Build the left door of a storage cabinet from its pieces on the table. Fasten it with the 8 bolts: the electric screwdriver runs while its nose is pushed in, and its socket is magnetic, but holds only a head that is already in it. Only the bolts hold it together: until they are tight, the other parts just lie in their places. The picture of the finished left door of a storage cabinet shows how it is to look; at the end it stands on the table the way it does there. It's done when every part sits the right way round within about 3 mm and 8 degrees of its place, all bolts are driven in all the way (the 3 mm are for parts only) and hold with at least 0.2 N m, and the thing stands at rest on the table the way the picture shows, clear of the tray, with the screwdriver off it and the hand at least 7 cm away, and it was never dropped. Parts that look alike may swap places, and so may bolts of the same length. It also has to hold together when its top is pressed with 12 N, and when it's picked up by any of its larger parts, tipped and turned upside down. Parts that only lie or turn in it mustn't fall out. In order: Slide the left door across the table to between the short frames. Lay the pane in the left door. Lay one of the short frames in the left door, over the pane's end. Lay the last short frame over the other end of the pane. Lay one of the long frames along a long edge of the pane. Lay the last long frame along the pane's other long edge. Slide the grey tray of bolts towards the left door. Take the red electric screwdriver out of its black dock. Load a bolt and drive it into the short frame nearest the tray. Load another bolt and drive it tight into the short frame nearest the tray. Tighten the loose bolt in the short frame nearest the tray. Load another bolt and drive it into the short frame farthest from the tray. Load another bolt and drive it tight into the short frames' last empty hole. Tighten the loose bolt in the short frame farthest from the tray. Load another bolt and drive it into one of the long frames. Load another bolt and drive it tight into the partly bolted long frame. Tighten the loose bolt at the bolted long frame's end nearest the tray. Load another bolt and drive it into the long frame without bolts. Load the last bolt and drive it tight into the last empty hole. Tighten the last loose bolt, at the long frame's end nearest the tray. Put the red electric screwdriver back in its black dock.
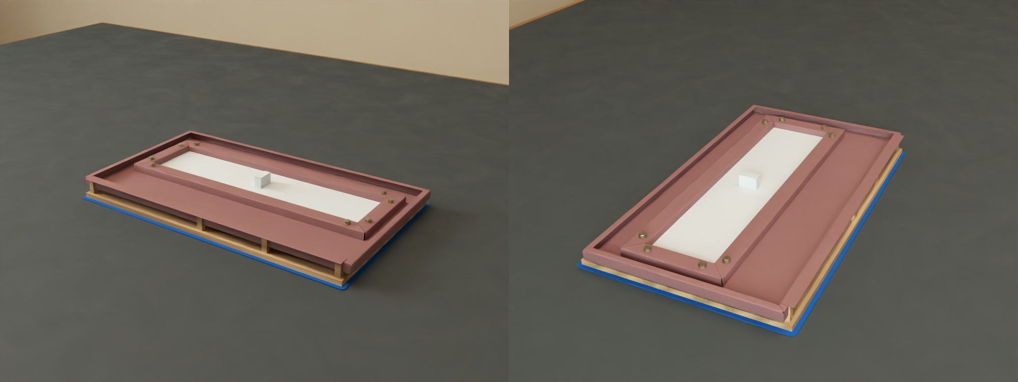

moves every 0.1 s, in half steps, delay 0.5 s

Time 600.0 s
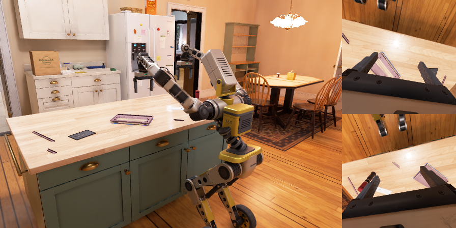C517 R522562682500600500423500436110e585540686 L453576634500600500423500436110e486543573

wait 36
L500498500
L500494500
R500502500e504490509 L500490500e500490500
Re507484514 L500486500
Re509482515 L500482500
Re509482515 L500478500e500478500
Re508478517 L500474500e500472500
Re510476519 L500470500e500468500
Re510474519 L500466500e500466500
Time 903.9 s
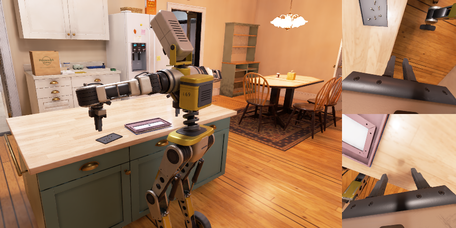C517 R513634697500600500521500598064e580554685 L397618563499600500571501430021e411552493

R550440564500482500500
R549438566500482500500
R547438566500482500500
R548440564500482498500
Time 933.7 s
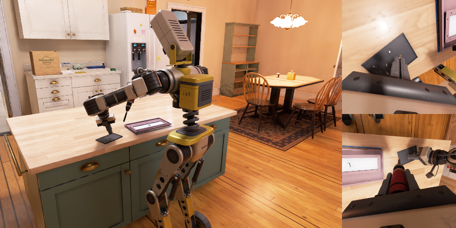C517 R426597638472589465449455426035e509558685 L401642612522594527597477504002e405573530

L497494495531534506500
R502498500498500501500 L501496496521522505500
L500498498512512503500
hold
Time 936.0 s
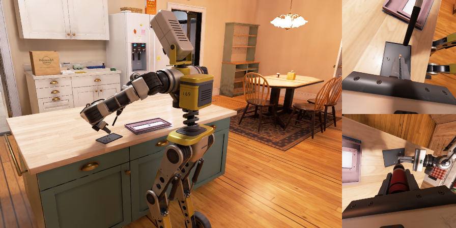C517 R417601629463582455470444423035e503566679 L399639610543574552577500436002e409578520

L505488503
L504494501
R500498500497508497500 L501498502
R500498502492518490500 L501500504
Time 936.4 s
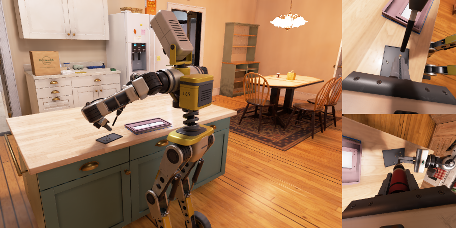C517 R417601629463582455470444423035e503566679 L401634611543574552577500436002e408577519

R500498502486532482500 L500498502
R500496500479546476500 L498496501
R500498498476554471500 L498496500
R500500500475556469500 L500498498
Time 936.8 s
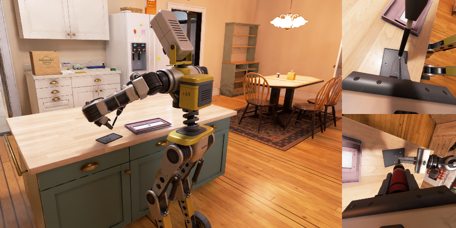C517 R417601629463582455469444423035e503566679 L403632612543574552577500436002e408576519

R500500500473556468500 L502498499
R500500500475558469500 L504498499
R500498500475558469500 L504498501
R500498502475558469500 L501498502
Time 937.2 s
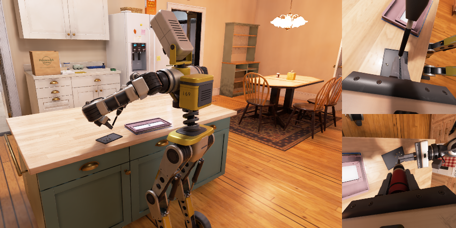C517 R416600629463582456441443443035e503566679 L402632612543574552577500436002e407576519

R500498502475560469500
R500498500475560469500
R500498500475558469500 L500498500
R498498500475558469500
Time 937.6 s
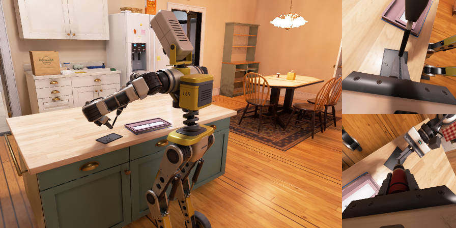C517 R416601629464582455412454486035e503566679 L403632612543574552577500436002e408576519

R500500500474556471500
R500500500476554471500
R500498500481546477500
R500498500486534482500
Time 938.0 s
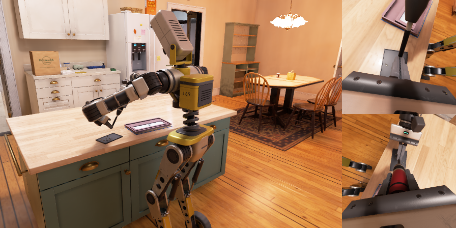C517 R416601629464582455409478534035e503566679 L403632612543574552577500436001e407576519

R500500500492518490500
R500500500497506497500
hold
hold
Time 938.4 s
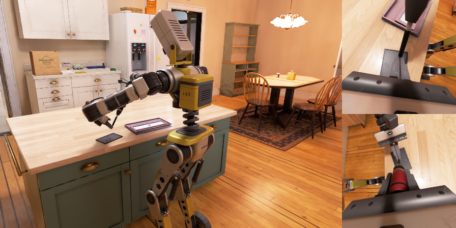C517 R416601629464582455429507570035e503567679 L403632612543574552577500436001e407576519

hold
hold
hold
hold
